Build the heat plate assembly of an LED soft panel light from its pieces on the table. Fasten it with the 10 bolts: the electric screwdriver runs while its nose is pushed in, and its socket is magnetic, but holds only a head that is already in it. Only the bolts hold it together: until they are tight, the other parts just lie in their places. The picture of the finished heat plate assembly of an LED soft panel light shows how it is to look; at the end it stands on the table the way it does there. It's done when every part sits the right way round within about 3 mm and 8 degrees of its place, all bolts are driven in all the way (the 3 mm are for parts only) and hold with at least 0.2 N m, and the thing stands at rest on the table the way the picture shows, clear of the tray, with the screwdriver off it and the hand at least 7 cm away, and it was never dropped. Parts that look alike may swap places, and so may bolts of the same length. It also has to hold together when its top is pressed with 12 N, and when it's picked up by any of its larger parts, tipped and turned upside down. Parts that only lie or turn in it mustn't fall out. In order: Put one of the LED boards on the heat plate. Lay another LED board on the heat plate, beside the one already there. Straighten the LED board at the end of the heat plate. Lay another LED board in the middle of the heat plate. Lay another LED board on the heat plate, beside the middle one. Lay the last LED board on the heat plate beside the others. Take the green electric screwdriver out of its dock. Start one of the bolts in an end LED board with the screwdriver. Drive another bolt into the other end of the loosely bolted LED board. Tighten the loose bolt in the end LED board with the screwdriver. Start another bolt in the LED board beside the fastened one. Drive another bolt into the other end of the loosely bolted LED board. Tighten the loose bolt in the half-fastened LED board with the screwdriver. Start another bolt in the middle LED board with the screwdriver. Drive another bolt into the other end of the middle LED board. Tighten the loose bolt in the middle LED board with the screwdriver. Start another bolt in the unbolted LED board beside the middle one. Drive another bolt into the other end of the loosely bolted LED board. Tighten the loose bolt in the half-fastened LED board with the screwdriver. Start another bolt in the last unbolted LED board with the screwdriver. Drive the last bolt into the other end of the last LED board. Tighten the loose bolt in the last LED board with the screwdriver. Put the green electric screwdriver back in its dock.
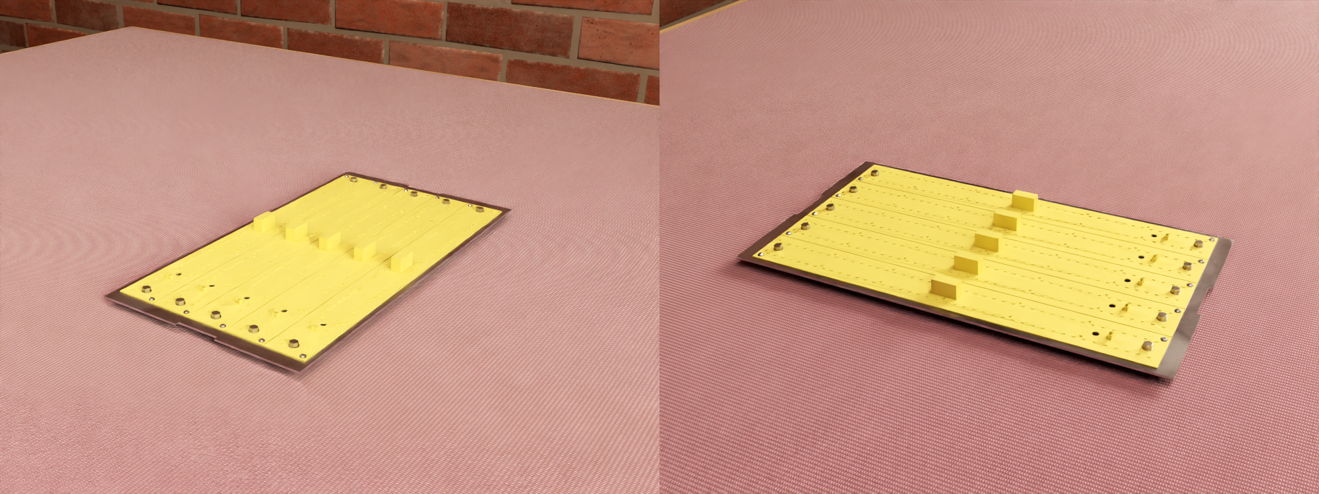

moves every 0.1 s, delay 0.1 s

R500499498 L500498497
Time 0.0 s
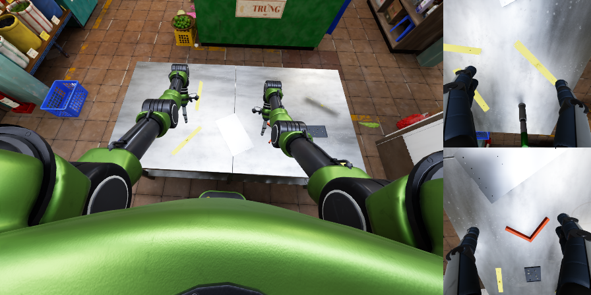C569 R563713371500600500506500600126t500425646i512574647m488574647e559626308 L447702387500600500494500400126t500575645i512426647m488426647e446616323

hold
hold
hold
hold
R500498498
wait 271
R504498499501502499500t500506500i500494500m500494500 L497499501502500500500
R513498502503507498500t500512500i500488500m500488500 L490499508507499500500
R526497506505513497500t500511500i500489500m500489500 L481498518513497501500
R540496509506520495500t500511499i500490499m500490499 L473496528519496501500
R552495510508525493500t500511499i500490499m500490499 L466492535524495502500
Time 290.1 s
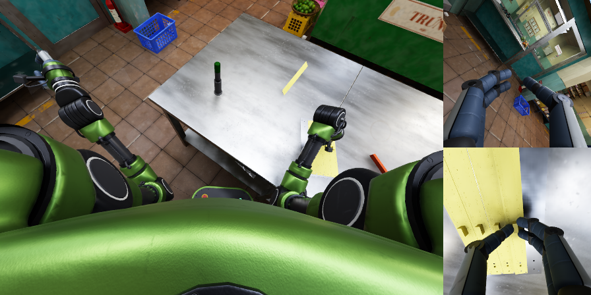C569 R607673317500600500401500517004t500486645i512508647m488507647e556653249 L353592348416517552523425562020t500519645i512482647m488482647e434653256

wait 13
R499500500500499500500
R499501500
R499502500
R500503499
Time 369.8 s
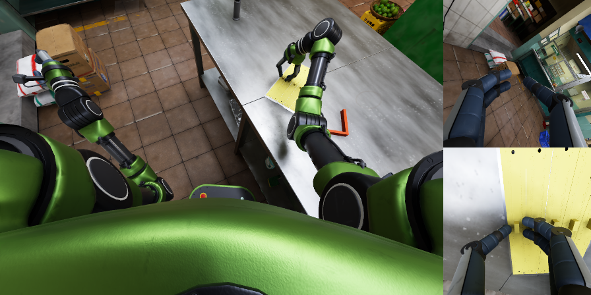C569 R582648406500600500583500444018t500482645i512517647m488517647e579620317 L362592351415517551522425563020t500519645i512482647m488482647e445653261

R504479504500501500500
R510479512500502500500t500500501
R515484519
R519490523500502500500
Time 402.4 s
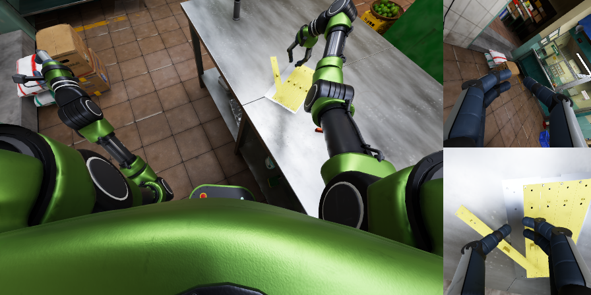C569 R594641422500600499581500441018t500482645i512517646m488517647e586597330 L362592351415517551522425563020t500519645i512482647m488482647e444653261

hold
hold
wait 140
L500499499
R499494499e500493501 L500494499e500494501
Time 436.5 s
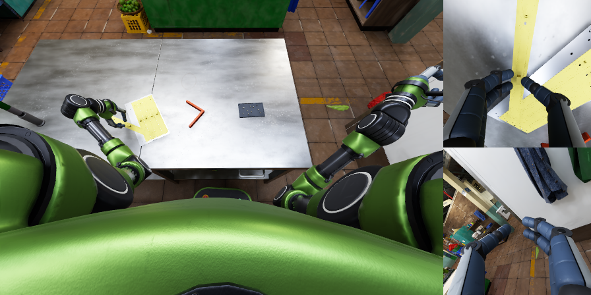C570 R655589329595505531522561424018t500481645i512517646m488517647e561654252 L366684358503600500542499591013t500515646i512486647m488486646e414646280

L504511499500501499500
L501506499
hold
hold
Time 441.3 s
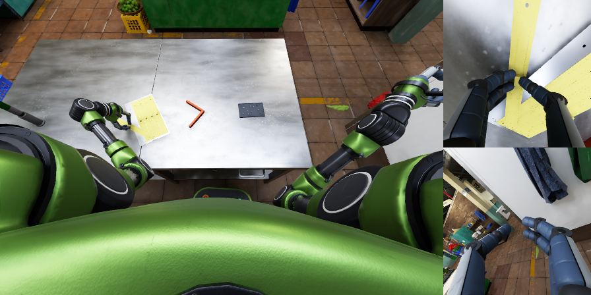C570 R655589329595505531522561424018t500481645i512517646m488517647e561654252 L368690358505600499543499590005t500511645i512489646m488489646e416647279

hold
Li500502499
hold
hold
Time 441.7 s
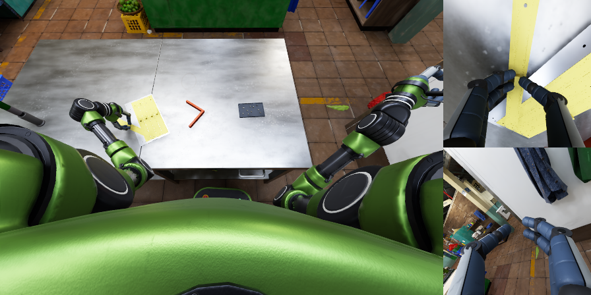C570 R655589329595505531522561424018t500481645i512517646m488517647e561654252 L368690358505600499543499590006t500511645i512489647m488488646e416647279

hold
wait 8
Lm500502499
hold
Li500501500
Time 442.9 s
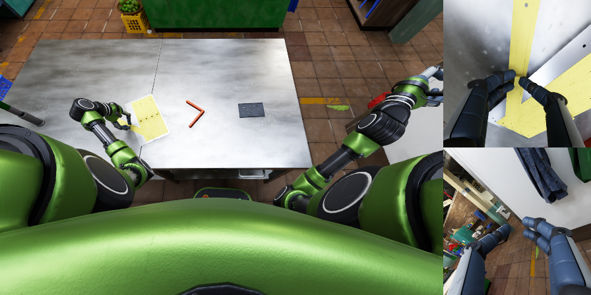C570 R655589329595505531522561424018t500481645i512517646m488517647e561654252 L368690358505600499543499590005t500511645i512489646m488489646e416647279

Lm500501500
hold
hold
Li500502499
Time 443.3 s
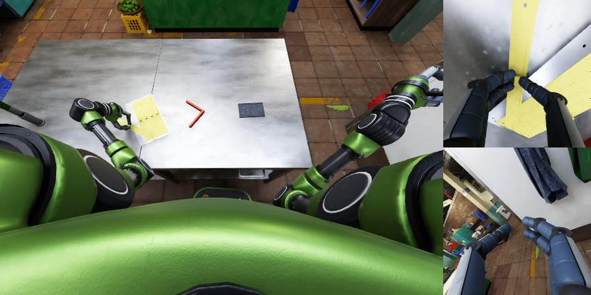C570 R655589329595505531522561424018t500481645i512517646m488517647e561654252 L368690358505600499543499590006t500511645i512489647m488489646e416647279

hold
hold
Lt500498499
hold
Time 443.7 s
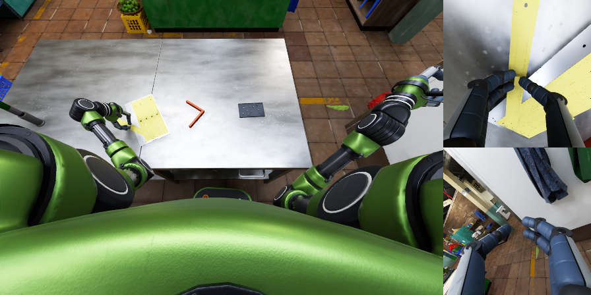C570 R655589329595505531522561424018t500481645i512517646m488517647e561654252 L368690358505600499543499590005t500511645i512489646m488489646e416647279

hold
hold
hold
L500496499
L500487498
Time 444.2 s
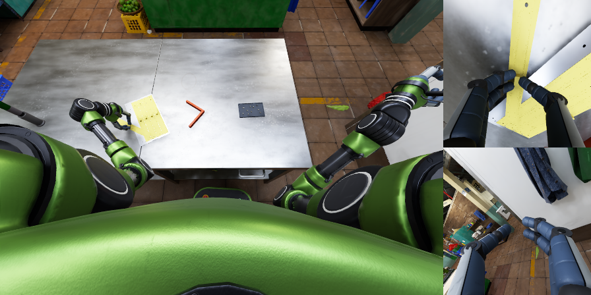C570 R655589329595505531522561424018t500481645i512517646m488517647e561654252 L368690358505600499543499590005t500511645i512489646m488489646e416647279

L499479501500503500500
L498479511501510500500
L497484522501518501500
L497490532501525502500
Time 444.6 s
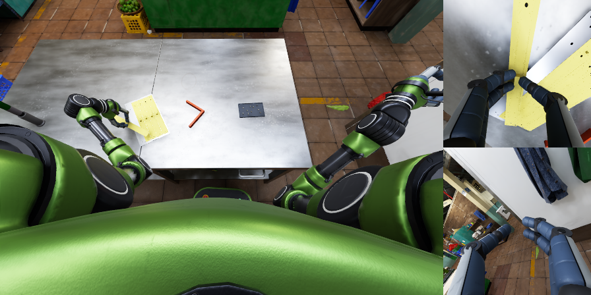C570 R655589329595505531522561424018t500481645i512517646m488517647e561654252 L368684360504600499548498587005t500511645i512489646m488489646e414646281

L497493536501527502500
L498494535501527502500
L497494531501525502500
L497495526502522501500i500501500m500502499
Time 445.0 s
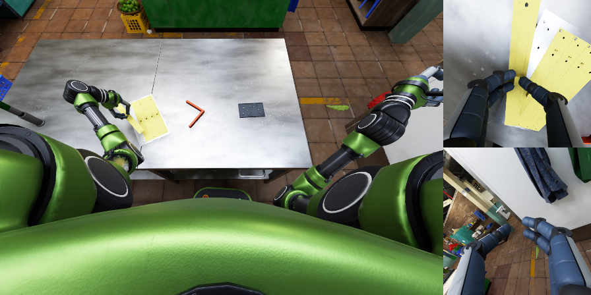C570 R655589329595505531522561424018t500481645i512517646m488517647e561654252 L367682371502600499573499568005t500511645i512489646m488489646e408638292

L497495522502518501500
L498496517501514501500
L499496513501510501500
hold
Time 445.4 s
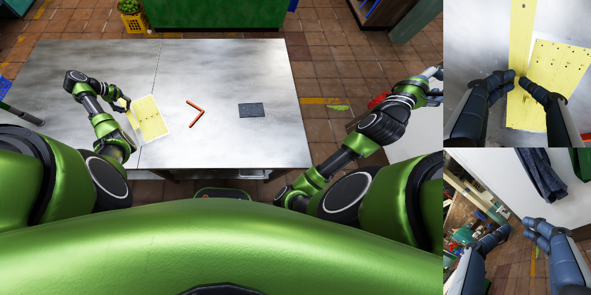C570 R655589329595505531522561424018t500481645i512517646m488517647e561654252 L366681379500600500586500552005t500511645i512489647m488489646e403630301

hold
L501499499500501500500
hold
hold
hold
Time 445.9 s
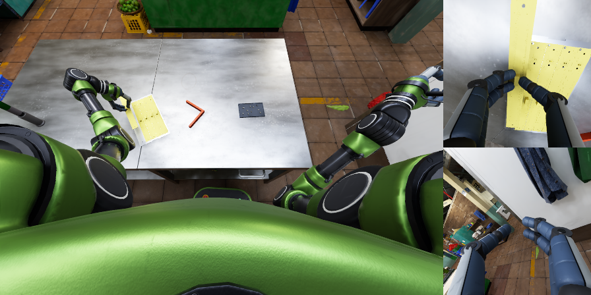C570 R655589329595505531522561424018t500481645i512517646m488517647e561654252 L366681381500600501587500548005t500511645i512489647m488489646e402628303

Li500502500m500501500
hold
Li500502499
hold
hold
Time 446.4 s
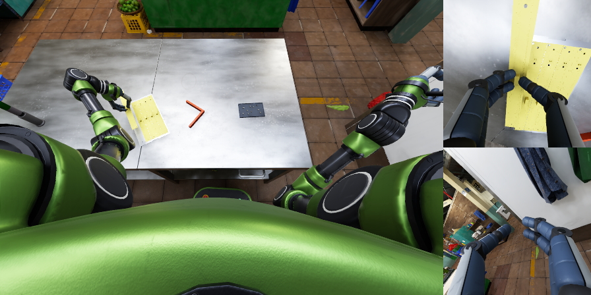C570 R655589329595505531522561424018t500481645i512517646m488517647e561654252 L366681380500600500588500548005t500511645i512489647m488489647e402628303

Lm500502499
hold
hold
hold
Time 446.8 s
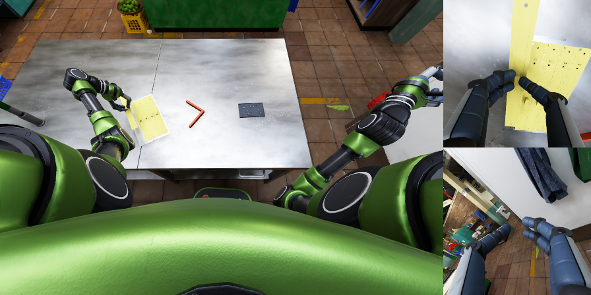C570 R655589329595505531522561424018t500481645i512517646m488517647e561654252 L366681380500600500588500548005t500511645i512489647m488489646e402628303

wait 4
L502499497
L506500490
L511502482500501500500
L515505476
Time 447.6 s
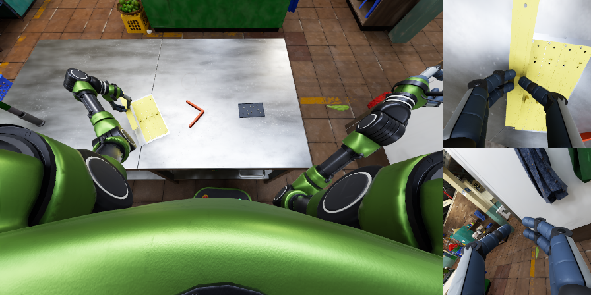C570 R655589329595505531522561424018t500481645i512517646m488517647e561654252 L367681379500600500588500548005t500511645i512489647m488489646e403629302

L516507473
L516507472500501500500
L515507472500502500500
L514508473
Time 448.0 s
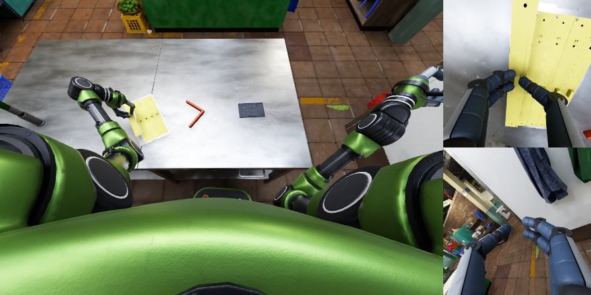C570 R655589329595505531522561424018t500481645i512517646m488517647e561654252 L372683370500600501588500547005t500511645i512489647m488489646e408637295

L512510476
L508511484500501500500m500501500
L504511492
L501507498
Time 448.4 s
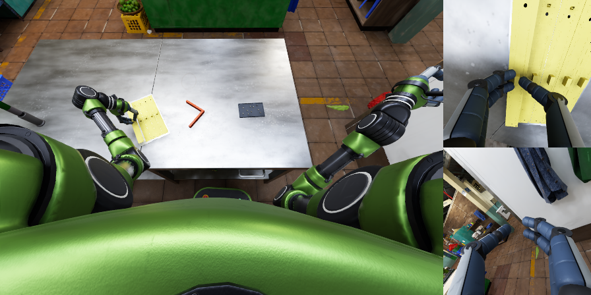C570 R655589329595505531522561424018t500481645i512517646m488517647e561654252 L375687363500600501589500546005t500511645i512489647m488489646e413642288

hold
hold
Lm500502499
hold
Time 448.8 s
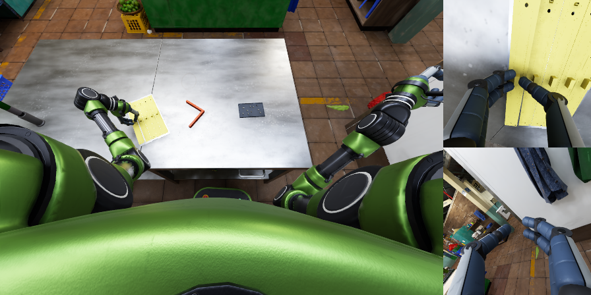C570 R655589329595505531522561424018t500481645i512517646m488517647e561654252 L375688363500600501589500546005t500511645i512489647m488489647e413643287

hold
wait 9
L501500499500499500500
hold
hold
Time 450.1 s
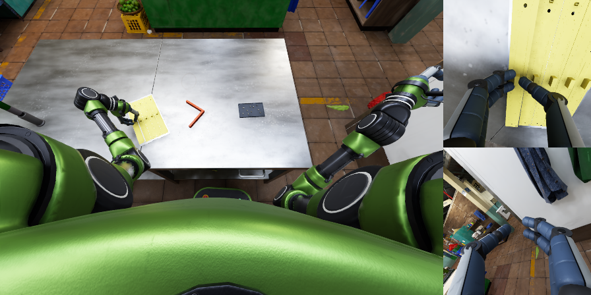C570 R655589329595505531522561424018t500481645i512517646m488517647e561654252 L375688363500600501589500546005t500511645i512489647m488489646e413643287

L501499500500499500500
hold
hold
L500499499
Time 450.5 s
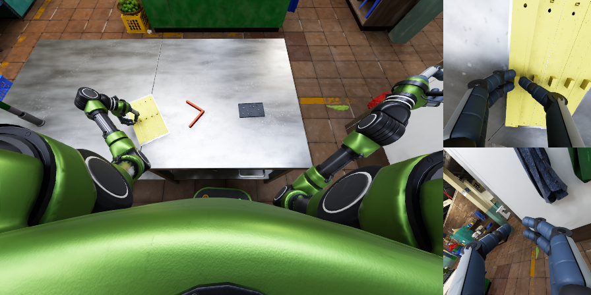C570 R655589329595505531522561424018t500481645i512517646m488517647e561654252 L376689363500600500588500547005t500511645i512489647m488489646e413643287

hold
Lm500501500
hold
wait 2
Lm500502499
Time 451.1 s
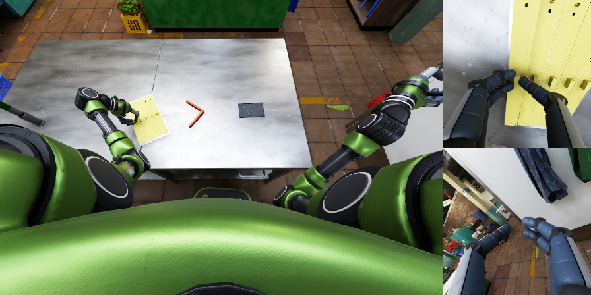C570 R655589329595505531522561424018t500481645i512517646m488517647e561654252 L376689363500600501588500547005t500511645i512489647m488489647e413643287

hold
hold
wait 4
L500500499
L500501499
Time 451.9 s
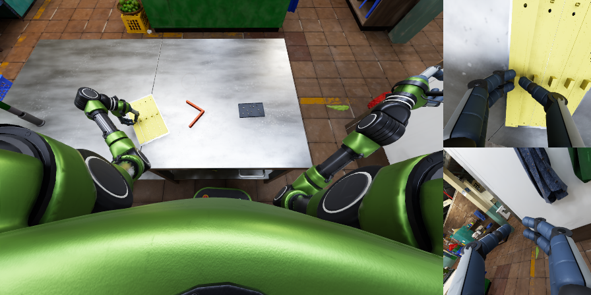C570 R655589329595505531522561424018t500481645i512517646m488517647e561654252 L376689363500600501588500547005t500511645i512489647m488489646e413643287

L500503499
L501503499
L501503499
hold
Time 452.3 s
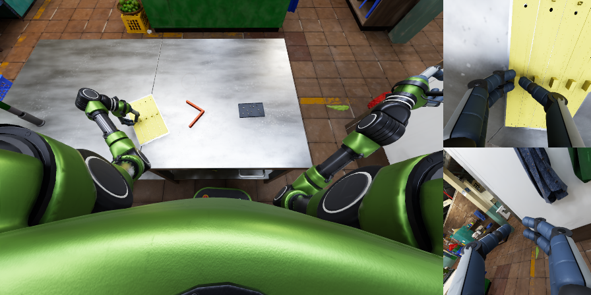C570 R655589329595505531522561424018t500481645i512517646m488517647e561654252 L376690363500600501588500547005t500511645i512489647m488489646e413643287

Lm500501500
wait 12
Lt500499500
Lt500499500i500501500m500501500
L500499500t500501500i500499500m500499500
Lt500506500i500494500m500494500
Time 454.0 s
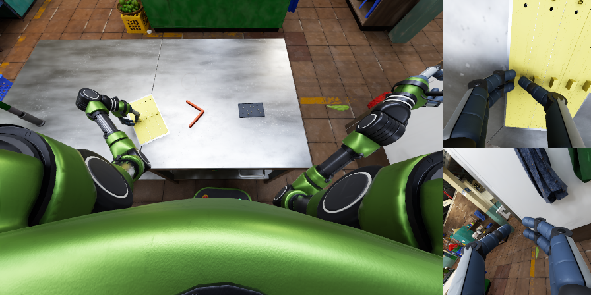C570 R655589329595505531522561424018t500481645i512517646m488517647e561654252 L376690363500600501588500547004t500511645i512490646m488489646e413643287

Lt500508500i500492500m500492500
Li500494500m500495500
hold
hold
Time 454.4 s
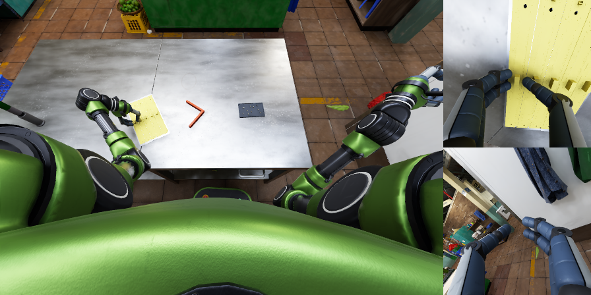C570 R655589329595505531522561424018t500481645i512517646m488517647e561654252 L376690363500600500588500547017t500517645i512483646m488483646e413643287

Lt500501501
Lt500501501
hold
hold
Lt500502500
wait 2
Lt500502501
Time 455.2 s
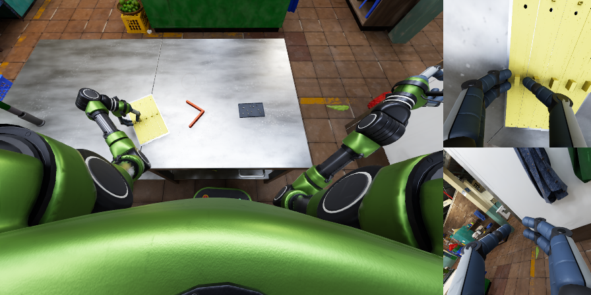C570 R655589329595505531522561424018t500481645i512517646m488517647e561654252 L376690363500600501588500547019t500518645i512482646m488483646e413643287

L501494500
L500486500
L497480506
L492481514
L487485522500501500500t500499499
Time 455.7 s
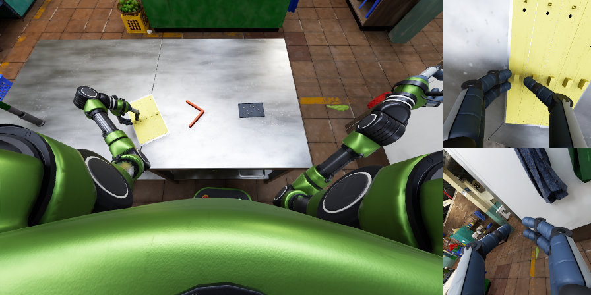C570 R655589329595505531522561424018t500481645i512517646m488517647e561654252 L376687363500600501588500547020t500520646i512482646m488483646e413642288

L485491527
L484493529
L485494529
L486494527
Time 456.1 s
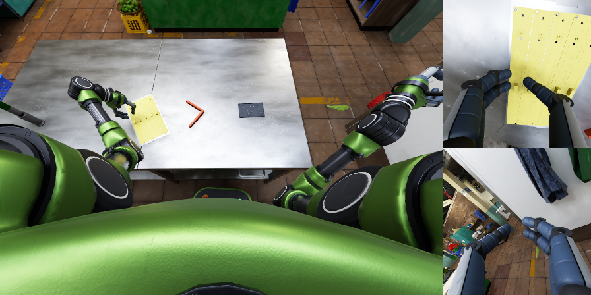C570 R655589329595505531522561424018t500481645i512517646m488517647e561654252 L371683371500600500589500546019t500519645i512482646m488483646e407636296

L488495522
L491496515
L495497508500501501500
hold
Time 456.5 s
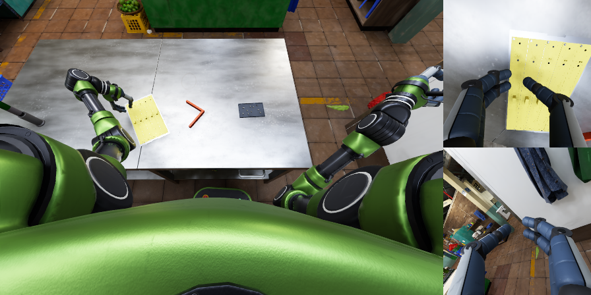C570 R655589329595505531522561424018t500481645i512517646m488517647e561654252 L367681380500600500589500546019t500519645i512482646m488483646e403628303

hold
hold
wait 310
Rt500498500i500502500m500502500
R495503503498498500500t500490500i500511500m500510500 L500491499
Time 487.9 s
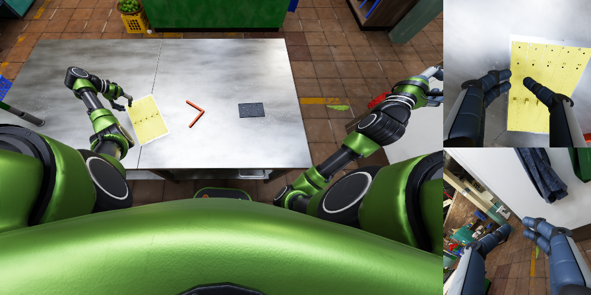C570 R655589329595505531522561424019t500481645i512517646m488517647e561654252 L366681382499600500589501545019t500519645i512482646m488483646e402627304

R488509508496495500500t500482500i500519500m500518500 L500480499501499500500
R476515516493492500500t500476500i500524500m500524500 L499466495506497505500
R466519522491489500500t500481500i500520500m500520500 L497456488512494510500
R457522527489486499500i500512500 L496449480517491516500
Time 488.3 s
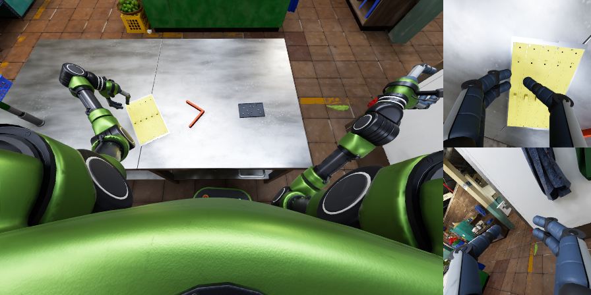C570 R650593333593507536526557422060t500461646i512538647m488538647e560654250 L366674381497600504588501547019t500519645i512482646m488483646e403628303

R452525530488484499500 L494445476521488519500
R450526531488483498500 L496443475523487520500
R449526531489483498500 L497443475523487521500
R448525531489483497500 L497443475523487521500
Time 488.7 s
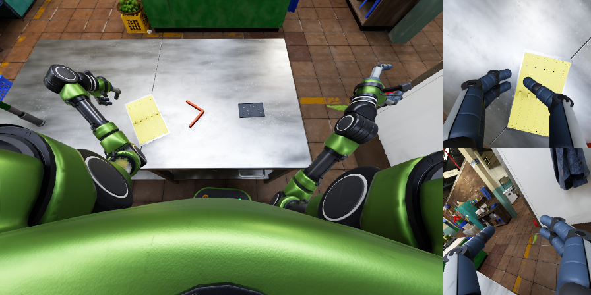C570 R636600343586511549539547421075t500453646i512546647m488546647e555655246 L363658375477595523582506558019t500519645i512482646m488483646e410640291

R447524530490483497500 L496443476523487521500
R447524528490482497500 L494443477524487521500
R446524526491482497500 L493444478524487522500
R445524524492482496500 L493445479524487522500
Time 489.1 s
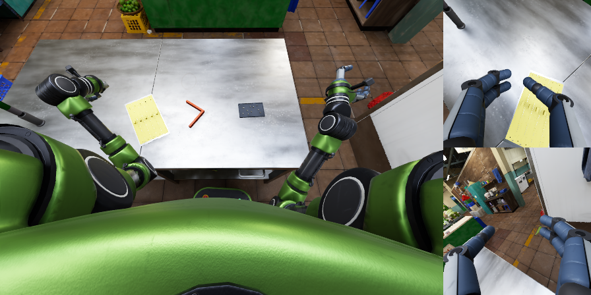C570 R616610355574516565558534426075t500453646i512546647m488546647e552655242 L361636367449574543569505572019t500519645i512482646m488483646e419647280

R444524523492482496500 L494446479524487522500
R444524521493482496500 L495447478524487522500
R443522518493481496500 L494449476524487522500
R441520516494481495500 L493448475524487522500
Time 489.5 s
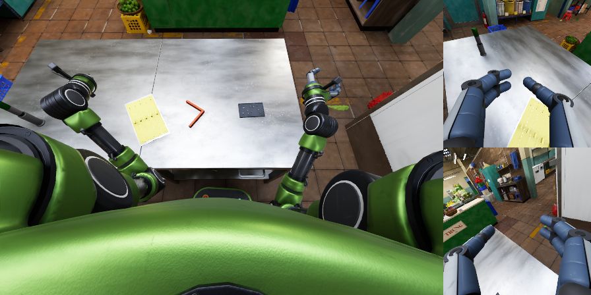C570 R596618364561519577573524436075t500453646i512546647m488546647e551655239 L358618361427545551556499583019t500519645i512482646m488483646e427652270

R438519515495481495500 L492446475524487522500
R437520513496482495500 L492444477523487522500
R437521511496482496500 L492445480523487522500
R439522509496481496500 L492450483522488520500
